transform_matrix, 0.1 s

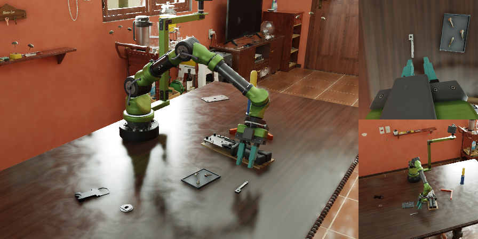R 538 -84 60, 4 -45 -89, -99 -11 1, 29. Camera 1021 -1156 658, -54 76 -36, 82 58 1
matrix: 0.098 -0.994 0.039 0.538 -0.887 -0.105 -0.450 -0.084 0.451 0.009 -0.892 0.060; gripper: 0.029

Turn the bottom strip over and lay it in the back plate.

matrix: 0.011 -1.000 0.002 0.552 -0.885 -0.010 -0.466 -0.099 0.466 0.004 -0.885 0.053
